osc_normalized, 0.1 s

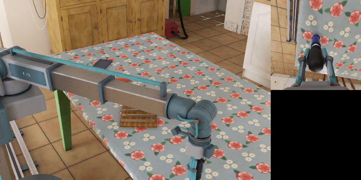R 439 -817 154, 0 0 -100, 96 29 0, 36. Base. Camera -124 -1386 914, 44 75 -50, 86 -52 -2

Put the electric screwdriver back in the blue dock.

[0.000, 0.000, 0.000, 0.000, 0.000, 0.000, -0.24, 0.000, 0.000, 0.000]
